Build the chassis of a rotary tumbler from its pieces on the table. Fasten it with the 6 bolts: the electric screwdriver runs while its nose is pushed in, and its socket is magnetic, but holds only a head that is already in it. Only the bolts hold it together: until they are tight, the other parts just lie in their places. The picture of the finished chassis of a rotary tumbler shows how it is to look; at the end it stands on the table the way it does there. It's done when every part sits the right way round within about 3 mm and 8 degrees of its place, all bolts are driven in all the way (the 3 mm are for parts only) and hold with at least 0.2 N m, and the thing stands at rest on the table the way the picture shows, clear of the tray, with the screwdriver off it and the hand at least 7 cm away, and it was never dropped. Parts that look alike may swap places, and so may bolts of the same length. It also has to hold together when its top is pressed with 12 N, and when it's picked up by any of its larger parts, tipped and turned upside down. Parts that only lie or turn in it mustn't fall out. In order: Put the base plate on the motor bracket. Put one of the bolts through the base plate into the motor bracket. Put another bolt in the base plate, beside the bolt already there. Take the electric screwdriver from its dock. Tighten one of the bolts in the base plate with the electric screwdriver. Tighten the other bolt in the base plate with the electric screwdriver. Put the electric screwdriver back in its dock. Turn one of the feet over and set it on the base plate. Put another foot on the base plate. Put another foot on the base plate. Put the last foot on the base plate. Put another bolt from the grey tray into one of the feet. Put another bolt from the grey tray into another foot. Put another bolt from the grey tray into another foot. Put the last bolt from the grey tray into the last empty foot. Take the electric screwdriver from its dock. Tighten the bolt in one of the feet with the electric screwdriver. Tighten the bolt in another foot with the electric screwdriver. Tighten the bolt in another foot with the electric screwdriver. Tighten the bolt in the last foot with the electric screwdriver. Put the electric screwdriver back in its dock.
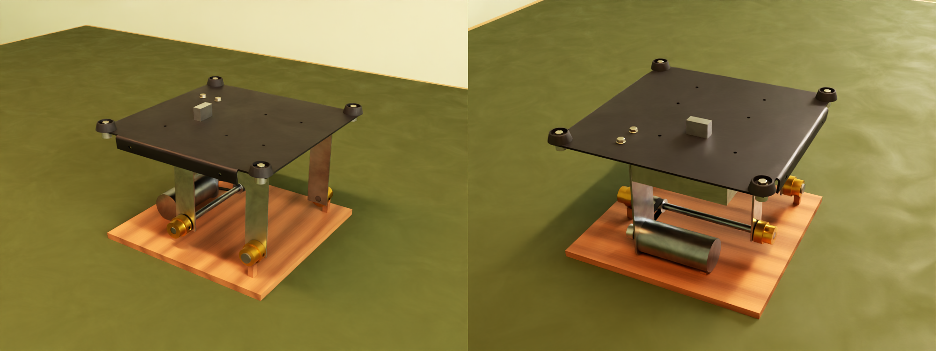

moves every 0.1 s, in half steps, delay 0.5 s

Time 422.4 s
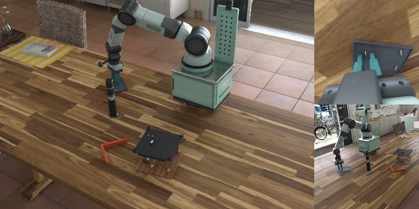C536 R425819751497600498560500420019e458695714

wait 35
R499494498
R497474495500498500500
R490454484500492500500
R479444466500484500500
R472442448500476500500
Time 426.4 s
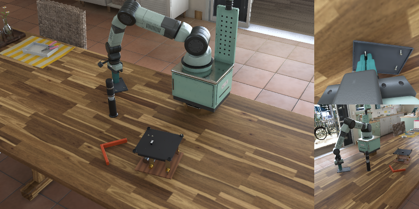C536 R425819751497600498560500420006e458695714

R467440431500470500500
R466442421500466500500
R466442414501464498500
R470444413501464498500
R473442410498464499500
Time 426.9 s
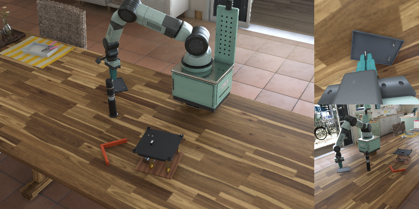C536 R422810745497600498567501426006e459689710

R477442409498464499500
R479446410498464499500
R481450404498462501500
R486456404496464501500
R489462400494464500500
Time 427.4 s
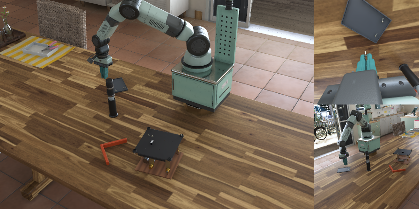C536 R413794723498600497587501451006e462679694

R491468401492464500500e517482480
R496474398489462501500
R502482396487462500500
R508490392485464500500
R515496390486464498500
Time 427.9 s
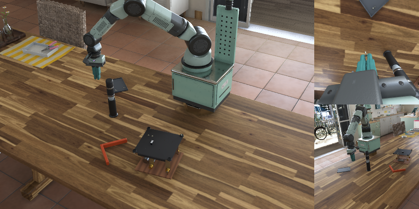C536 R408780698499600494599500484006e468670682

R521500389485464495500
R524502392485464495500
R527500397485466495500
R532500397485464493500
R535500400484466491500
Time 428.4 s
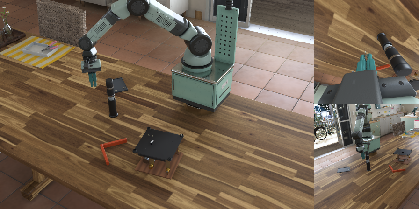C536 R408775669502599484598501518006e471667677

R539500401485468489500
R544500398483468487500
R547502401481472486500
R551504403479474481500
R554506406476478476500
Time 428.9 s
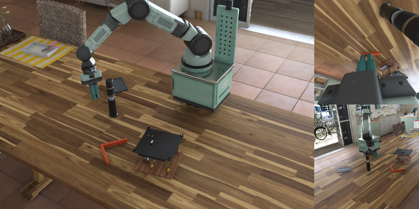C536 R416775641515595474587500550006e471670670

R559508409473482473500
R562508414471484470500
R565508417471486466500
R571508419471490464500
R577510419472492462500
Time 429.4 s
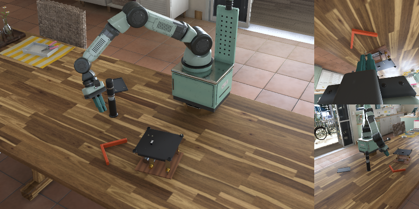C536 R428775614536586465570500571006e468677664

R577510425472492460500
R577510434474492463500
R575508439475492465500
R565508451480492469500
R553512462485494474500
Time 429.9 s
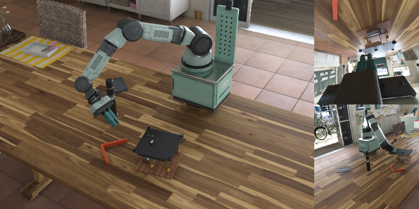C536 R446777591564560451560501580006e461692659

R540514472488496484500
R522516484492498491500
R507514496497500495500
R502508499
R500502500
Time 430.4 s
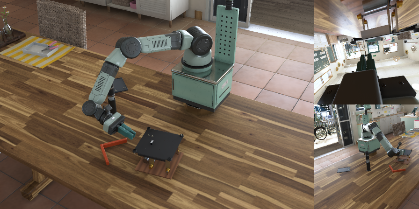C536 R465780574582525448554500584006e458712653

hold
hold
hold
hold
hold
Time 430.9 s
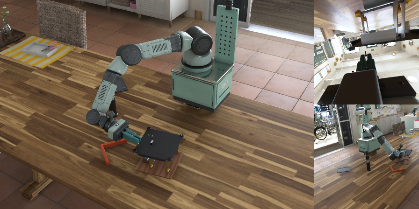C536 R469783571584517448553500585006e459720650

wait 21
R497500497
R493502488
R491504481
R488504478
R486504479
R487506481
R490508484
R495510490
R499510498
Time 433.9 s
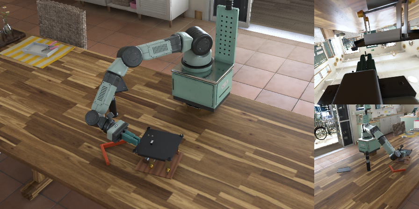C536 R468784569584517448553500585006e459723649

R500508500
R500506500
R500504500
hold
hold
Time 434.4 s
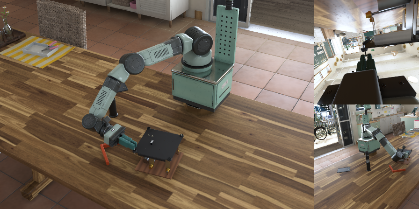C536 R465785565584517448553500585006e462730645

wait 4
R500500500
hold
R501500498
hold
hold
R500502500
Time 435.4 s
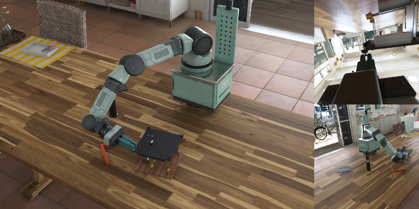C536 R465786565584517448553500585006e462731645

hold
R500502500
hold
hold
hold
hold
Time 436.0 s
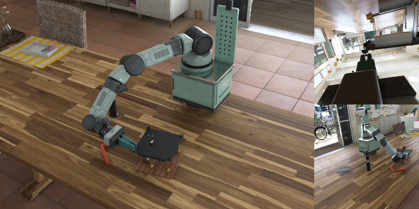C536 R465786565584517448553500585006e462731645

hold
hold
R500502500
R501504498
hold
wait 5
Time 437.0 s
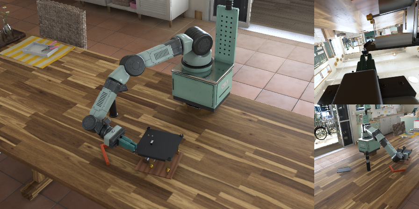C536 R465787565584517448553500585006e462731645

R500500500500500500515
R500500500500500500505
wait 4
R498492501500500500504
R493478502
R488470505500500500511
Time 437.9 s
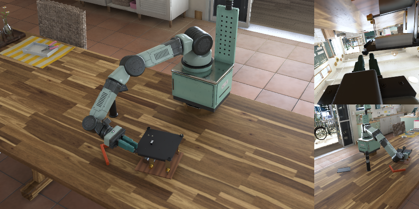C536 R465787564584517448553500585011e462732644

R484476510
R489488509
R494494505
hold
hold
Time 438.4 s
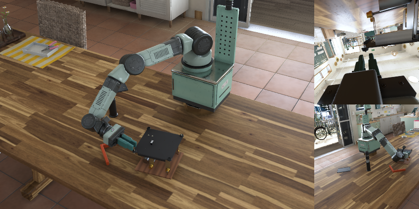C536 R464784565584517448553500585021e462730645

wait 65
R493498502501502502520
R480490511503506503500
R463486520505510506500
R444496531507516511500
R428508543509522513500
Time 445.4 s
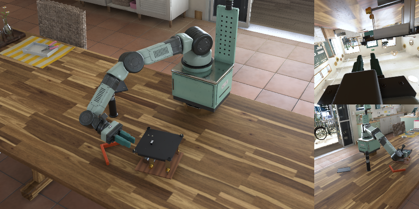C536 R462782566584517448553500585022e461728646

R420514551510526514500
R416516556512528514500
R413518559514530515500
R418518563517528513500
R420516570517528513500
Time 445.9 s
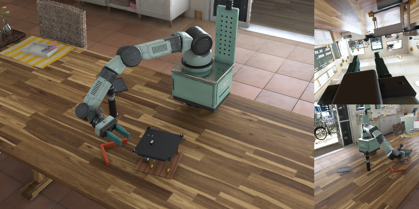C536 R453780572577525441561500579042e458722651

R423514575517528513500
R425514580517530512500
R433514582516528509500
R438514592518528510500
R445514596519528508500e501462552
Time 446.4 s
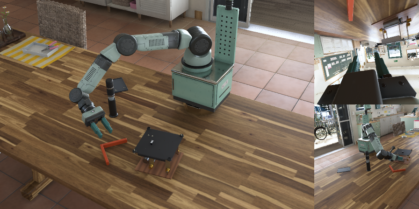C536 R430785588555542428580500561042e454714664

R453512599519528506500
R461514599519528506500
R467516603519528506500
R470518604520528504500
R477518602522528503500
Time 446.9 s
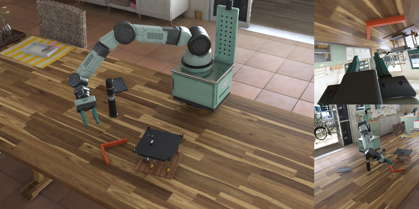C536 R412789611530558424593501537042e453704677

R484516602522530503500
R487514603521530500500
R489514603521528498500
R494514607521528498500
R503516606521530498500
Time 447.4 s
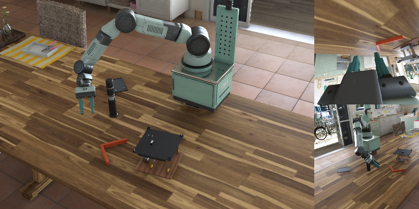C536 R402793639508572431599500511042e455695689

R512516604520530496500
R518516604521530494500
R524514599521530494500
R532516600521530494500
R541516598519528491500
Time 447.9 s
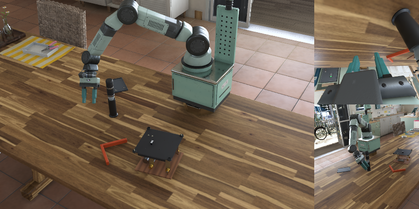C536 R400797668491584447599500483042e458686696

R549516592518528489500
R558516591518530489500
R563516588518532489500
R567518583519530487500
R570520578517530484500
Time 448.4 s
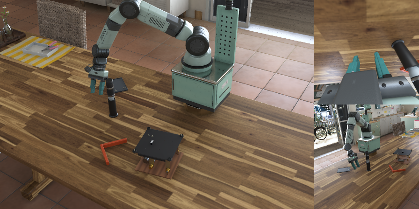C536 R407801695483593467590501456042e461681700

R566518566515528486500
R562518557512524487500
R550518542510520488500
R537518530507514490500
R520520517504508495500
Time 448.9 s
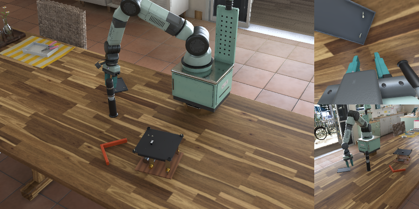C536 R423806719488598487574501433042e463678702

R508520507
R501512502
hold
hold
hold
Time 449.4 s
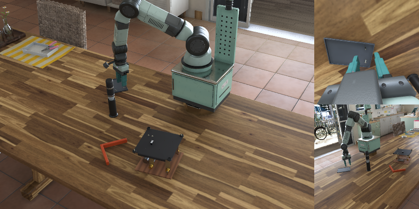C536 R437811731497600498560500420042e462680701

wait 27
R500502500500500500469
R500508500
R499514502
R500518500
R500518500
R498510499
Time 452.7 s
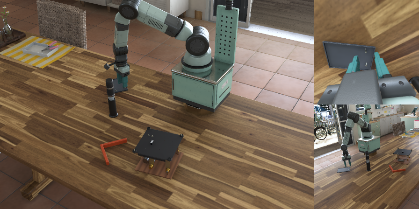C536 R437813732497600498559500420042e461682702

R498504499
hold
hold
hold
hold
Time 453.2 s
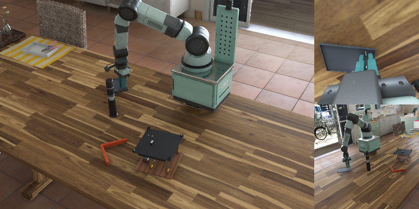C536 R437817732497600498559500420011e460684704

hold
R499502502
R501504502
R502506501
R500508500
R500508500
R500506500
R500504500
R500502500
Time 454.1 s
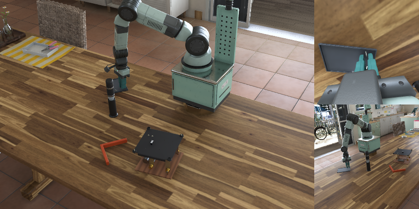C536 R437817732497600498559500420011e460685704

hold
hold
hold
hold
R500500500500500500497
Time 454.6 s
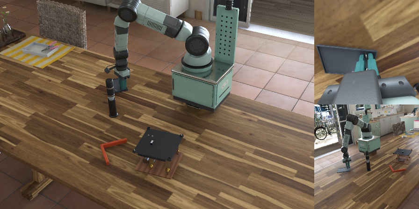C536 R437819732497600498559500420011e459687705

hold
hold
R500500500500500500497
hold
hold
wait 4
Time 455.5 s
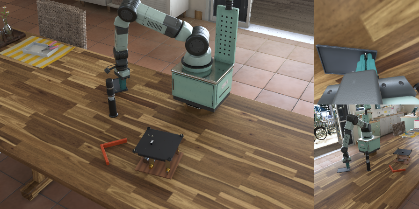C536 R437819732497600498559500420006e459687705

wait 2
R500500500500502500500
R499498502500518500500
R499496502500534500500
R499496502500540500500
R498500501500540500500
R498502501500528500500
R499504502500514500509
R500504500501506498500
R500502500
hold
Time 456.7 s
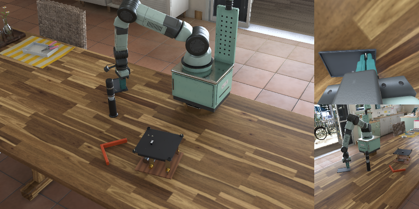C536 R437819733496600499541500409006e459687703

hold
hold
hold
hold
hold
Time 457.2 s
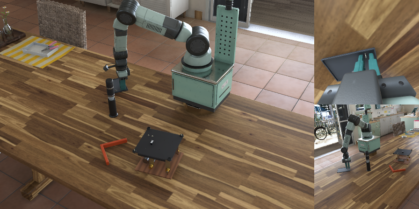C536 R437819733497600499528500404015e458688701

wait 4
R500496500500500500508
R498482499
R494470498500500500527
R492470498
R492478498
R496490499
hold
hold
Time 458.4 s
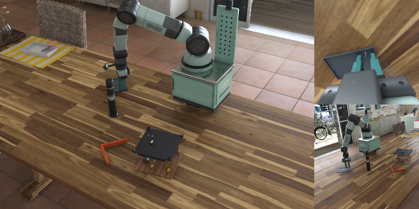C536 R436817733497600499528500404030e458687700

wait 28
R500500500500500500477
R500504500
R500510500
R499514502
R499516502
R500514500501500502500
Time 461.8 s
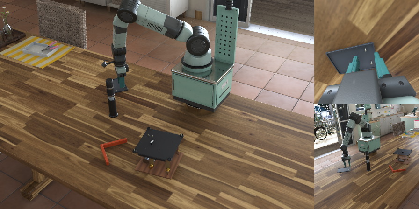C536 R435813732497600499528500404042e459684697

R500512500
R500512500
R500512500
R500510500
R500508500
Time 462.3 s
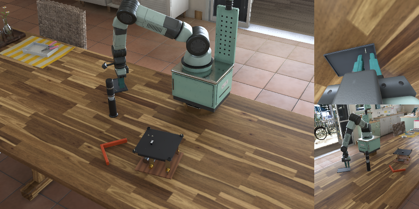C536 R435816732497600499528500404019e458686698

R500506500
R500504500
hold
hold
hold
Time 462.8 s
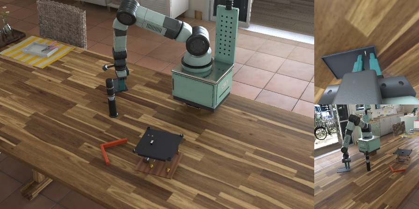C536 R435819732496600500528501404019e458688700

hold
hold
hold
hold
hold
hold
hold
hold
R500504500500500500481
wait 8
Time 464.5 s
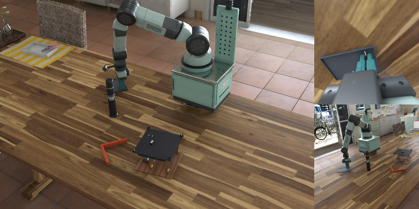C536 R435819732496600500528501404006e457689700

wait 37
R500490500
R499468496499498502500
R494444486499494504500
R492432470498490508500
R487424454495486511500
R484418443494482513500e550424488
R484416437493480515500
R487420433493478515500
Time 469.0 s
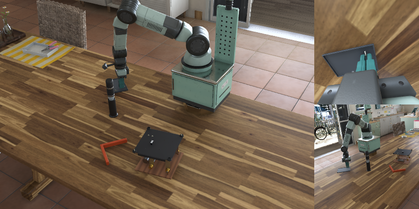C536 R435815732495600499529501404006e458686699

R493416429491478514500
R496414430490478514500
R498416430490478514500
R500418431490478514500
R501420427487476515500
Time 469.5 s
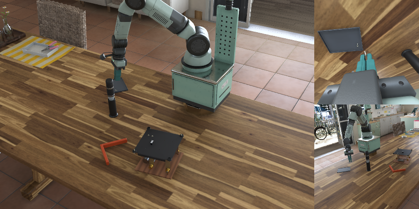C536 R431794718484599493543501410006e470667695

R504426420485474516500
R508434412482472518500
R512444405482468518500
R517460403481466515500
R521474398476464516500
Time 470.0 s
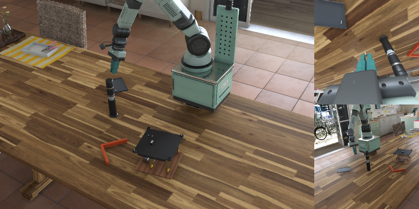C536 R431771699474595481561501421006e488650691

R527486399474466515500
R533494397475466513500
R542500398473464513500
R546502403472464510500
R552506405470462508500
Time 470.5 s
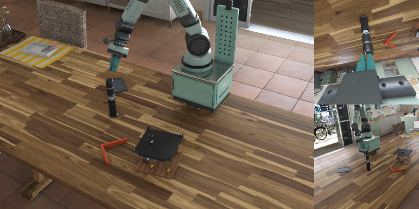C536 R434756674469585457581501442006e502642691

R557514411471462506500
R562522412469464505500
R563528417472466502500
R568536422473464500500e423560491
R571542432471464499500
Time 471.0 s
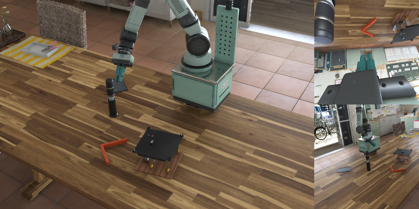C536 R444755646479568430596500471006e498644690

R573546441471468498500
R574550441475468494500
R573552447477468493500
R571550453479470494500
R559544464483476495500
